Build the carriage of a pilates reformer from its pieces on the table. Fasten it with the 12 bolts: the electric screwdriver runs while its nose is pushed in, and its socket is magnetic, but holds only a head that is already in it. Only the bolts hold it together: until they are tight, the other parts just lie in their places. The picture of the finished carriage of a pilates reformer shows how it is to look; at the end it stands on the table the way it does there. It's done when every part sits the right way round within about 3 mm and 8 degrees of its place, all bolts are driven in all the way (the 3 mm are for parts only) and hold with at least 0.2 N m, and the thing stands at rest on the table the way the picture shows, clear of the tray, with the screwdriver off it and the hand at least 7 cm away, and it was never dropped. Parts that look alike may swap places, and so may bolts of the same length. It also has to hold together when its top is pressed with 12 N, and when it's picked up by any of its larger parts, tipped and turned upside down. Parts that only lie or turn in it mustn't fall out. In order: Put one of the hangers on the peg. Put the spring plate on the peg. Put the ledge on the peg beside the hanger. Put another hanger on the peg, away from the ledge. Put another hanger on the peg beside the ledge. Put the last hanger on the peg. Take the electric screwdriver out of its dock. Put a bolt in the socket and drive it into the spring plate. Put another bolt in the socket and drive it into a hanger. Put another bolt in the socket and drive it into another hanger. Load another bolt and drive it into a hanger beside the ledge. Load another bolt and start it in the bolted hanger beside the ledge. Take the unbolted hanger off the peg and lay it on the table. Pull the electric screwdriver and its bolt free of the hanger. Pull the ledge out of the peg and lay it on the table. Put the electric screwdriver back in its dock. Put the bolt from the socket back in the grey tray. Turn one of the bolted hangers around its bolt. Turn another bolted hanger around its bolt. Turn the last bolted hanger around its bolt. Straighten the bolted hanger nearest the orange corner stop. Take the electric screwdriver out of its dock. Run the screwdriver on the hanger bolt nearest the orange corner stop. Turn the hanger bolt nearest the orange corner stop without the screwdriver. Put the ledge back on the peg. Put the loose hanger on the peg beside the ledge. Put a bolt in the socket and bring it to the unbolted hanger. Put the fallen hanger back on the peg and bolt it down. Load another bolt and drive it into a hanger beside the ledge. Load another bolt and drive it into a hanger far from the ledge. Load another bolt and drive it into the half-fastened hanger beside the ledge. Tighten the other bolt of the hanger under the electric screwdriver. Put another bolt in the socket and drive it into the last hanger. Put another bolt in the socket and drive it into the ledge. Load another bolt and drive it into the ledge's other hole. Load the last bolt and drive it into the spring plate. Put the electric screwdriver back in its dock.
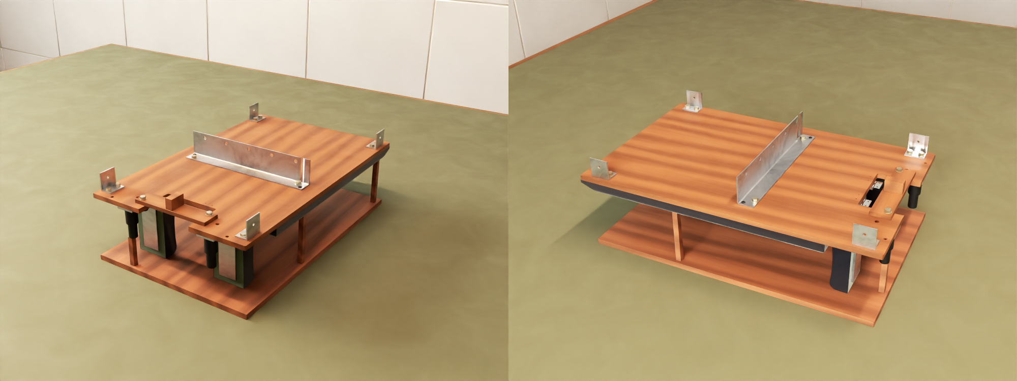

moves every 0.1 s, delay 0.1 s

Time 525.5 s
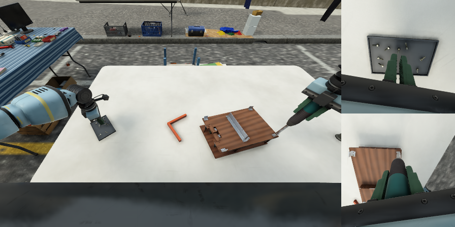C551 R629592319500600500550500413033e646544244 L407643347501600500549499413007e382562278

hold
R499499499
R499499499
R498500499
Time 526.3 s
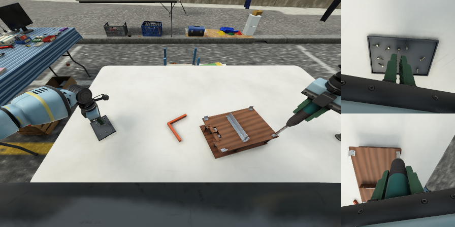C551 R628592318500600500550500413033e646544244 L407643347501600500549499413007e382562278

R499500500
hold
hold
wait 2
Re497527503
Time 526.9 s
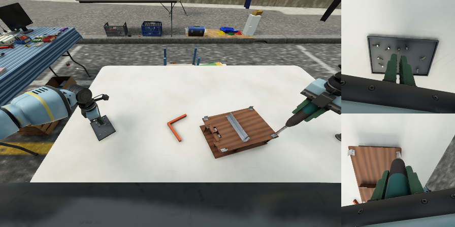C551 R628592318500600500550500413033e646544244 L407643347501600500549499413007e382562278

hold
hold
hold
hold
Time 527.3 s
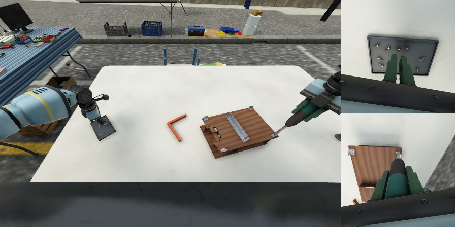C551 R626593325500600500550500413033e643552251 L405644353501600500549499413007e381563285

hold
R499500500
R499501500
R500501500
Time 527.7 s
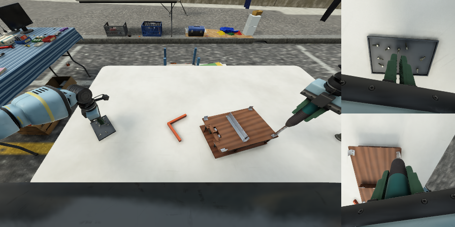C551 R626594325500600500550500413033e643552251 L405644353501600500549499413007e381563285

R500501500
R500501500
R500501500
hold
